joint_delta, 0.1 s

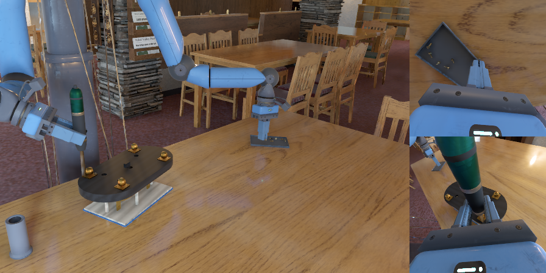R joints 23 -10 116 64 -96 105, 431 -148 215, 37 81 -46, 91 -42 0, 30. L joints 53 15 77 6 -93 126, 368 557 40, 8 -9 -99, -2 -100 8, 2. Torso joints 724. Base. Camera 1291 -403 573, -74 55 -38, 58 81 3

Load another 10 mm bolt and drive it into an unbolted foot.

R499502514500494515470 L492456578578440464498 B500500500
